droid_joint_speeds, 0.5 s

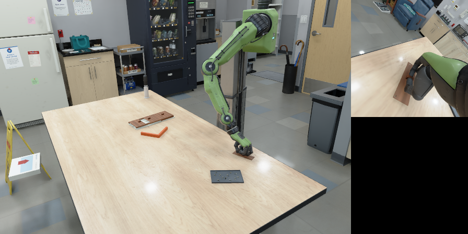R joints -46 40 76 5 42, 145 -458 0, 0 -6 -100, 100 -10 1, 0, tips 18 38 105, 19 57 107, 7 44 64, -10 42 56. Torso joints 858. Base. Camera 557 -1675 778, -52 76 -40, 83 55 -4

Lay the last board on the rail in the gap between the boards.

[-0.10, 0.11, 0.10, 0.02, 0.15, 1.00, 0.000, 0.000, 0.000, 0.000, 0.000, 0.000, 0.000, 0.000, 0.000, 0.000, 0.002, -0.002, 0.000, 0.000, 0.000, 0.000]
